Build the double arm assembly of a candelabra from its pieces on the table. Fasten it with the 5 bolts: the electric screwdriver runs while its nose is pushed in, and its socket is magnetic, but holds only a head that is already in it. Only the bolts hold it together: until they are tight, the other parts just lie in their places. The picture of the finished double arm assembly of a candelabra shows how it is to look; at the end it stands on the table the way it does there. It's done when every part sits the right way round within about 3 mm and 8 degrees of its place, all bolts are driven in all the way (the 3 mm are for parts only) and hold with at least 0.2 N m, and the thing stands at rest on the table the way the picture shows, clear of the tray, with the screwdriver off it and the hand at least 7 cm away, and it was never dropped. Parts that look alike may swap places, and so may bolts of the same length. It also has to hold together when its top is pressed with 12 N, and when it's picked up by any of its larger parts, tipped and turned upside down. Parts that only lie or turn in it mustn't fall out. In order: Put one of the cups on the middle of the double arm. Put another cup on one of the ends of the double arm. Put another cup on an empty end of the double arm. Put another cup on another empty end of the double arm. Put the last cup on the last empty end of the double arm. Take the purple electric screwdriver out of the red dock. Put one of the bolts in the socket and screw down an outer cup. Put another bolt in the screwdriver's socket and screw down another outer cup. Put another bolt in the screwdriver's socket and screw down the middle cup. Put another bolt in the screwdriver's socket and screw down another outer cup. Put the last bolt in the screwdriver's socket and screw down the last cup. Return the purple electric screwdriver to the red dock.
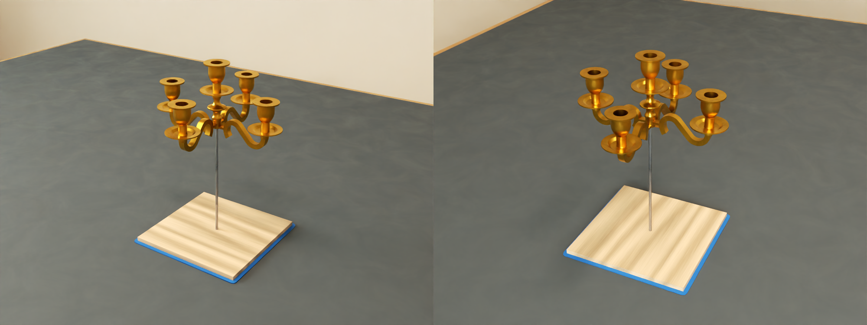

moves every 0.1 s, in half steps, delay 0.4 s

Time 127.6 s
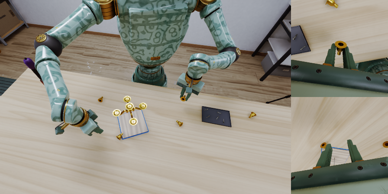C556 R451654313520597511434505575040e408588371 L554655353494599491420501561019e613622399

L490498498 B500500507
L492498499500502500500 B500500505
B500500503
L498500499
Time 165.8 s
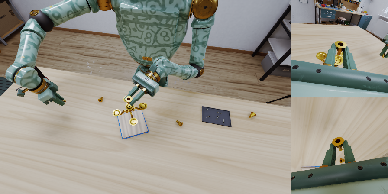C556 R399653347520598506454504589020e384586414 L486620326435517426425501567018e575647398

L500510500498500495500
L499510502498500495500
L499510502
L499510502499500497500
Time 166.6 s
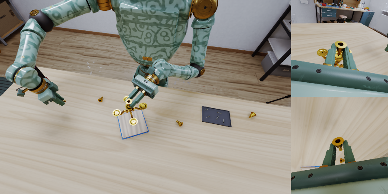C556 R399653347520598506454504589020e384586414 L486625326436519426426508566018e577647399

hold
L500502500
L500502500
L502502501
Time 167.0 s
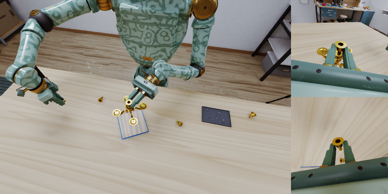C556 R399653347520598506454504589020e384586414 L486626326436519426426509566018e577647399

L502504501500500500497
L500498500500500500508
hold
hold
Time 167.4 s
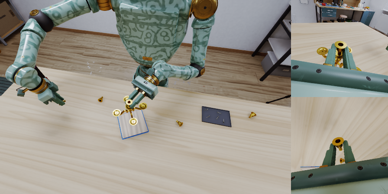C556 R399653347520598506454504589020e384586414 L486626326436519426426509566018e577647399

hold
hold
hold
hold
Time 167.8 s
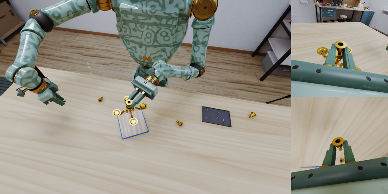C556 R399653347520598506454504589020e384586414 L486626326436519426426508566017e577647399

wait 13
L502498501
L502496501
L504494502
hold
L503498499
hold
hold
hold
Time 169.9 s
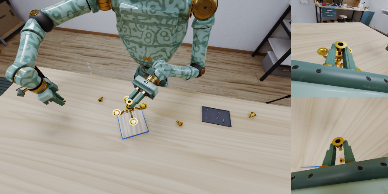C556 R399653347520598506454504589020e384586414 L486626326436519426426508566017e578647399

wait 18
L499500502
hold
L499502502
hold
hold
L500502500
hold
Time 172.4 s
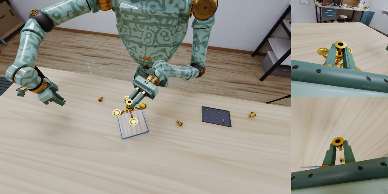C556 R399653347520598506454504589020e384586414 L486626326436519426426508566017e578647399

L501502503
hold
L499502502
L500498500
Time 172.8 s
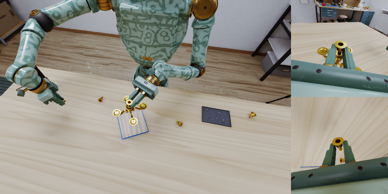C556 R399653347520598506454504589020e384586414 L486626326436519426426508566017e578647399

hold
hold
hold
hold
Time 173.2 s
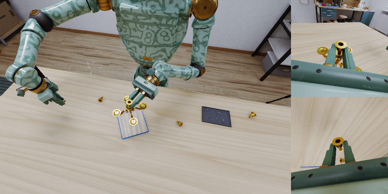C556 R399653347520598506454504589020e384586414 L486626326436519426426509566017e578647399

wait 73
L501500503500500500519
hold
L499500502
hold
R502494501 L503500503
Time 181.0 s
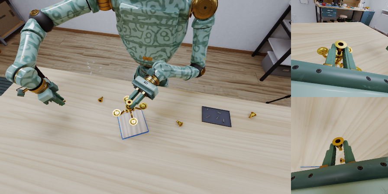C556 R399653347520598506454504589020e384586414 L486626326436519426426508566017e578647399

R504480502 L512496513
R516466498499490493500 L530494523509502504500
R544456492493468475500 L554494533531506508500
R571454484484448459500 L568500534555512514504
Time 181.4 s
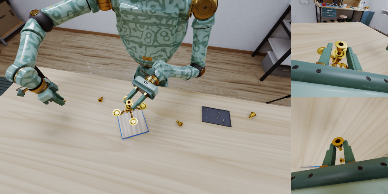C556 R399653347520598506454504589020e384586415 L486626326436519426426508566036e578647399

R585462483477438450500 L571510527575514513500e577466465
R585470483473436446500 L566518514584514511500
R578474482466440445500 L563524504585512504500
R575476481461448447500 L564526498580506496500
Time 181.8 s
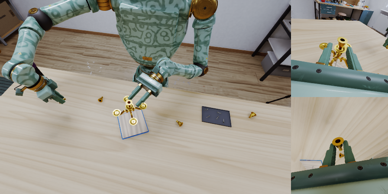C556 R406645346530595506442513580020e385584413 L494626331433527431428494569036e589645399

R570478483457456452500 L564526498573498486500e547436444
R567480484451464456500 L562530497565492479500
R563482484446472463500 L558534496557484471500
R559482483440480471500 L557536493549474464500
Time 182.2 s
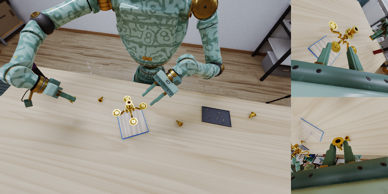C556 R421640343558581509426548546020e387587409 L506630333425551458435455561040e601637391

R557482482434486477500 L559540492542462456500
R557482482431492485500 L562544491533454451500
R560484479425498493500 L565546488524446447500
R560484475421504502500 L566546486517438447500
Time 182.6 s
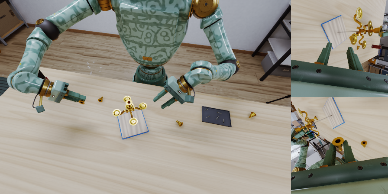C556 R435635340579561504439579504020e390594409 L519637333435574484425441531040e609625381

R561486471417508512500 L571550486511432446500
R563486467416510520500 L563550489506440455500
R568486465414512525500 L544540492501460470500
R568486465421512528500 L523526496500478485500
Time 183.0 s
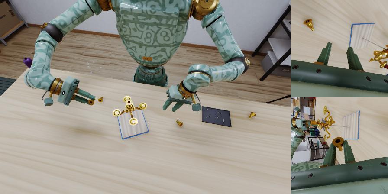C556 R448632336586548482449575458020e388602416 L532647331468594490406467489040e610614372

R561492471443510522500 L509512499500492494500
R548498478464508513500
R529504486
R516506493
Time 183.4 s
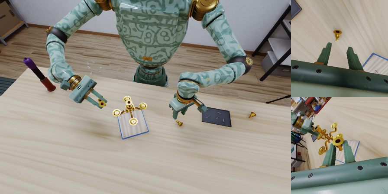C556 R464630328577536447437524426020e390611421 L546657329505599490415499448040e607610367

hold
R500500500
hold
hold
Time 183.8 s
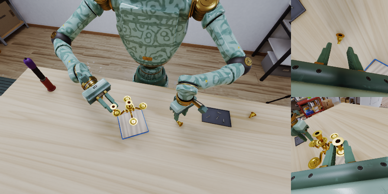C556 R472630324571530437433502426020e393613418 L546658328507599491416501447040e606610367

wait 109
R502500501497500501500
R504504502
R504506502500498500500
R502508501
R502508501501500498500
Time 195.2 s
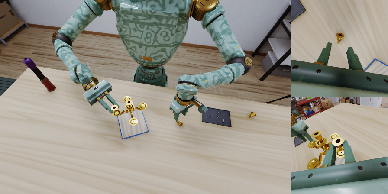C556 R473630323571530436433501426020e394614418 L546658329507599491415501447040e606610367

R501508503
R502504501
R500504500
hold
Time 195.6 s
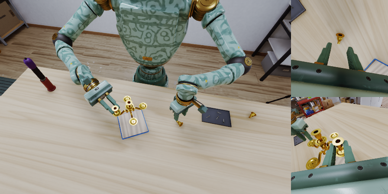C556 R473632323572530437434501425020e394614418 L546658329507599491415501447040e606610367

R499502502
R501502503
hold
R500502500
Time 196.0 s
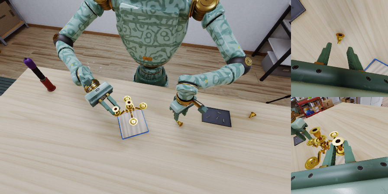C556 R473633323572529437433502425020e394615418 L546658329507599491415501447040e606610367

R500502500
R500502500
R499498502
hold
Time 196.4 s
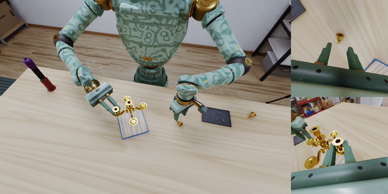C556 R473634324572529437433502425020e394615418 L546658329507599491415501447040e606610367

R500498500
hold
hold
hold
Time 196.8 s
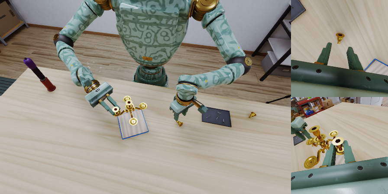C556 R473634324572529437433502425020e395615418 L546658329507599491415501447040e606610367

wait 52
R501498503500500500516
hold
R500500500
R500500500
R499498502 L500500500500500500497
R491496511 L500504500500500500508
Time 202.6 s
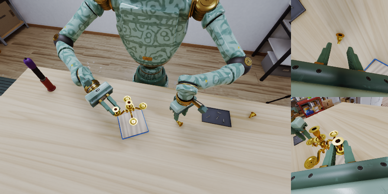C556 R473634324572529437433502425034e395615418 L546658329507599491415501447040e606610367

R479494524502500501500 L502512501500498500497
R465500544522500500500 L504526500500494500500
R453510563548500500504 L505540498500492500497
R452522571566502503500 L505546498500492500500
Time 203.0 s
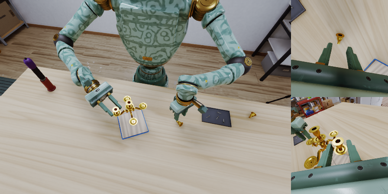C556 R473634324572529437433502425036e394615418 L546658328507599491415501447037e606610367

R456532571577504508500 L505546498500494500497
R460538566578510515500 L503534497
R461538560573516523500 L501522498
R459538559563526530500 L501512498
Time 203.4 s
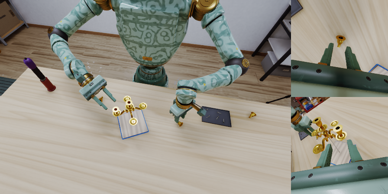C556 R465635334571543445433518428040e388610424 L547665328507599491418501443031e606613368

R459536559555532535500 L501506498
R459534559545542542500
R456534560539550548500 L500500500500498500497
R453538563530556549500 L500500500500498500496
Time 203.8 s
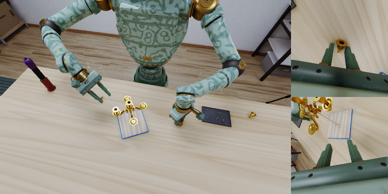C556 R456643347559575470423543453040e384600423 L548672327507599492419501441028e605616370

R454540561522556548500 L500498500498500499508
R464536546513544538500
R479530526508526523500
R491518511504510510500 L502500501500500500497
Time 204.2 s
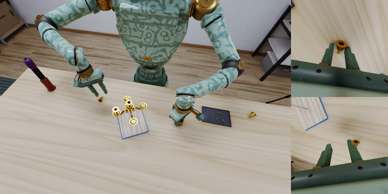C556 R447650359525595483403525494040e383594421 L548673327507599492419501441028e605617370

hold
hold
L499498502500500500497
hold
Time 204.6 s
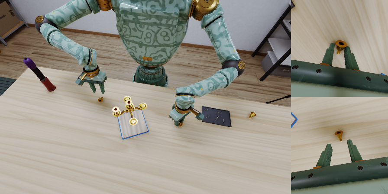C556 R441658367500599488402502522040e384594418 L548672327508599491419501441026e605617370

L500500500500500500497
hold
hold
hold
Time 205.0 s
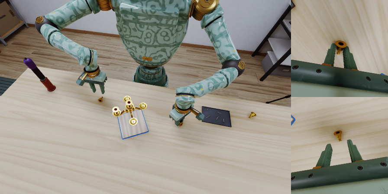C556 R441658367499599488402502522040e384594418 L548673327508599491419501441020e605617370

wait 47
R499500502500500500497 L499498502
R500506500500500500508 L499486502
R501514498500500500497 L498470499499500502500
R502528496500498500500 L485448494493502506500
R502540494500496500497 L468430489485504511500
R502546494 L456428482470514520500
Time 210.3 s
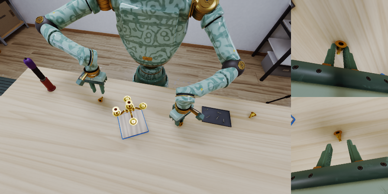C556 R440658367499599488402502522037e384594418 L548673327508599491419501441020e605617370

R500546494498498499497 L449436477457524530500
R500536496 L448444479449536535500
R499524497 L447448481447544535500
R498514499 L449452481449546531500
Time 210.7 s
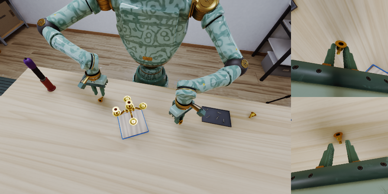C556 R441665366499599488402501520031e386598417 L543660325501598482418491443020e607613369

R499508502 L451456482450542527500
L452458485451542525500
R502500501499500502497 L453460487452544523500
R502500501499500502496 L451460489451546519500
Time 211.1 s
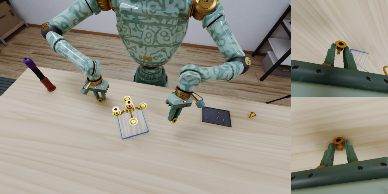C556 R441672365499599488402502520028e387601417 L533650321474586456413459471020e612616375

R500498500500500500497 L451460489448546516500
L448462490447548513500
R499498502500500500497 L447468493446550510500
L447472493443550507500
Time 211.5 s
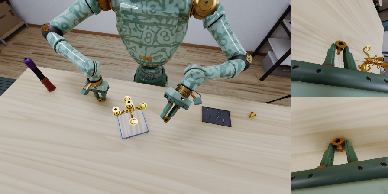C556 R440673365499599487402501520025e387602417 L523641317445560443420442516020e617617381

R500500500500500500497 L447476491443546503500
L450480490446542500500
L455484493454538496500
L459488494459538494500
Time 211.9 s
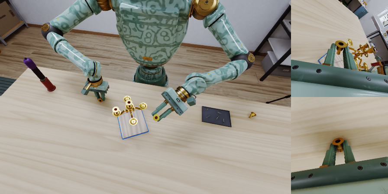C556 R440673365499599487402501520020e387602417 L511633315421534449439451562020e618614378

L456498497468536493500
L453506498475532492500
L464510498485522494500
L479508498
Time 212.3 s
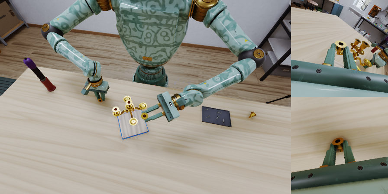C556 R440673365499599487402501520020e387602417 L500629313407517467464481591020e612597364

L491506501
hold
hold
hold
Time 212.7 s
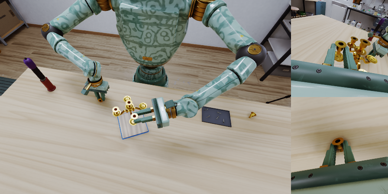C556 R440673365499599487402501520020e387602417 L491629312402517486486501599020e599587354

hold
hold
hold
hold
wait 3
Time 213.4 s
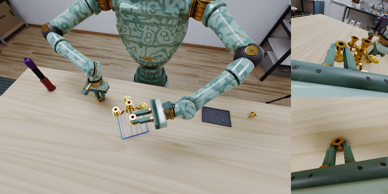C556 R440673365499599487402501520019e387602417 L490630312402517486486501599020e598587354

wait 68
L499500502499500502500
L499502502497500501500
L499506502497500501500
L499506502
L499508502499500502500
L499508502
L500506500499500502500
L500504500
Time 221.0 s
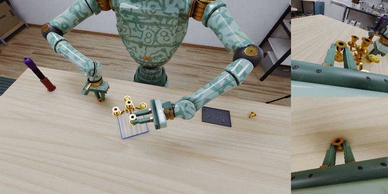C556 R440673365499599487402501520019e387602417 L490631312402516486486502599020e597589354

hold
L501502503
L502502501
L500502500
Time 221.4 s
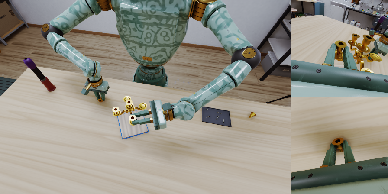C556 R440673365499599487402501520019e387602417 L489633312402515486486502599020e597591354

L499502502
L500498500
hold
L500498500
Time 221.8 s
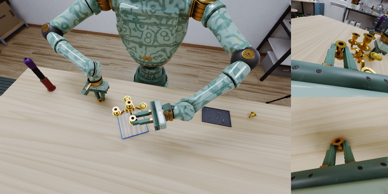C556 R440673365499599487402501520019e387602417 L489633312402515486486502599020e597591355

hold
hold
hold
hold
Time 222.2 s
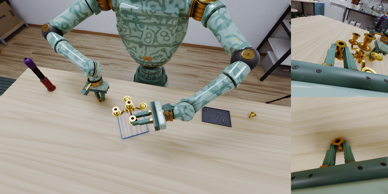C556 R440673365499599487402501520019e387602417 L489633312402515486486502599020e597591354

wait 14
L501496503
L501494503
hold
L501498503
hold
hold
hold
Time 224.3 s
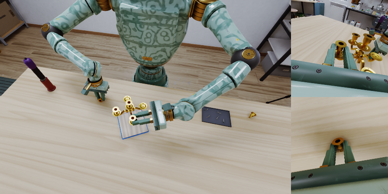C556 R440673365499599487402501520019e387602417 L489633313402515486486502599020e597591355

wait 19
L500500500
hold
L502502501
hold
L500502500
hold
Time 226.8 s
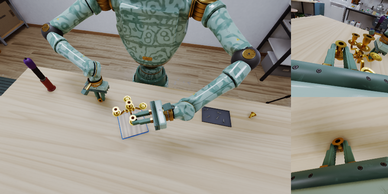C556 R440673365499599487402501520019e387602417 L490633313402515486486502599020e597591355

L499500502
L499502502
L500498500
hold
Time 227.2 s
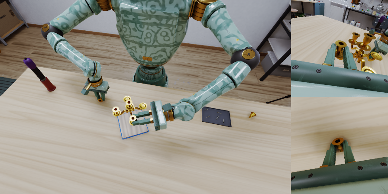C556 R440673365499599487402501520019e387602417 L490634312402515486486502599020e597591355

hold
hold
hold
hold
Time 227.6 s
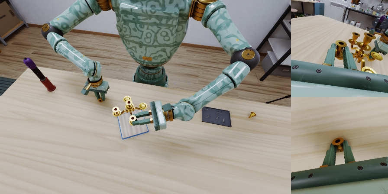C556 R440673365499599487402501520019e387602417 L490634312402515486486502599020e597592355

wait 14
L501498503
L501496503
L501494503
L498496504
hold
L499498502
hold
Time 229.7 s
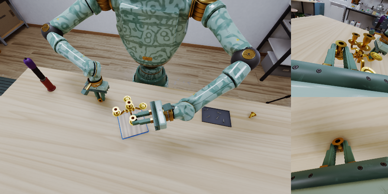C556 R440673365499599487402501520019e387602417 L490633313402515486486502599019e597591355

hold
hold
hold
hold
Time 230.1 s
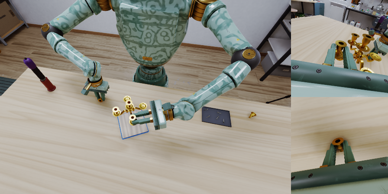C556 R440673365499599487402501520019e387602417 L489633313402515486486502599019e597591355

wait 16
L500502500
hold
L499502502
hold
L502502501
hold
L500502500
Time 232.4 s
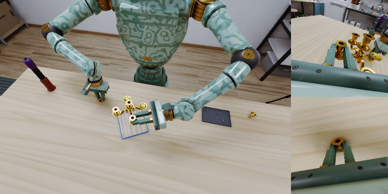C556 R440673365499599487402501520019e387602417 L489633313402515486486502599019e597591355

L500502500
L501498503
hold
hold
